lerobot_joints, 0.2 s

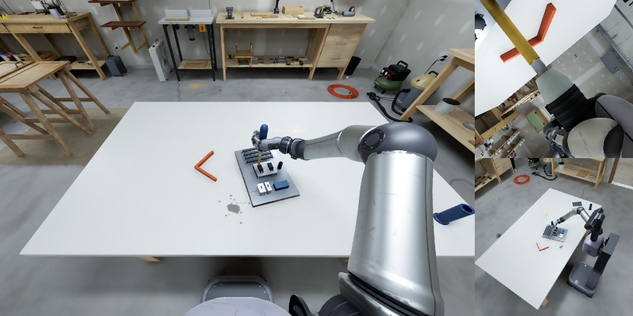R joints 119 22 9 84 -92 58 -61, 637 -88 951, 92 37 -9, -38 91 -16, 0, tips 14 55 98, 17 60 105, 4 32 102, -10 44 100. Torso joints 736. Base. Head 0 50. Camera 129 -2 1405, 65 0 -76, 0 -100 0
{"j1.pos": 118.9, "j2.pos": 21.8, "j3.pos": 9.0, "j4.pos": 84.1, "j5.pos": -91.8, "j6.pos": 57.9, "j7.pos": -61.0, "grip.pos": 0, "thumb_x.pos": 14.1, "thumb_y.pos": 55.0, "thumb_z.pos": 98.3, "index_x.pos": 17.5, "index_y.pos": 60.1, "index_z.pos": 104.8, "middle_x.pos": 4.2, "middle_y.pos": 32.1, "middle_z.pos": 101.6, "ring_x.pos": -10.3, "ring_y.pos": 43.7, "ring_z.pos": 100.3, "t1.pos": 735.6, "forward.pos": 0.0, "left.pos": 0.0, "turn_left.pos": 0.0, "pan.pos": -0.1, "tilt.pos": 49.6}

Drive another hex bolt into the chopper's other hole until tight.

{"j1.pos": 119.3, "j2.pos": 21.8, "j3.pos": 8.9, "j4.pos": 84.3, "j5.pos": -91.8, "j6.pos": 57.8, "j7.pos": -60.7, "grip.pos": 0, "thumb_x.pos": 14.1, "thumb_y.pos": 65.0, "thumb_z.pos": 92.3, "index_x.pos": 16.8, "index_y.pos": 52.7, "index_z.pos": 103.1, "middle_x.pos": 4.2, "middle_y.pos": 30.0, "middle_z.pos": 100.5, "ring_x.pos": -10.3, "ring_y.pos": 44.5, "ring_z.pos": 100.8, "t1.pos": 735.6, "forward.pos": 0.0, "left.pos": 0.2, "turn_left.pos": 0.0, "pan.pos": 0.0, "tilt.pos": 49.6}
